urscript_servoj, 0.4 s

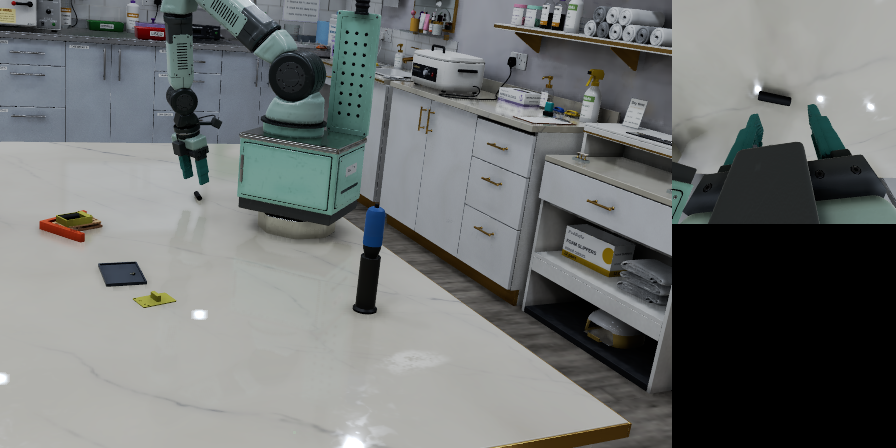R joints 83 48 -12 132 -45 7 -25, -75 -341 60, -24 10 -97, -37 -93 0, 60. Camera 1778 732 598, -90 -32 -29, -36 93 10
servoj([1.4528, 0.8441, -0.2041, 2.3094, -0.7783, 0.1285, -0.4364])
rq_move(92)

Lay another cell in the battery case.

servoj([1.4773, 0.9459, -0.0964, 2.1384, -0.5410, 0.4582, -0.2170])
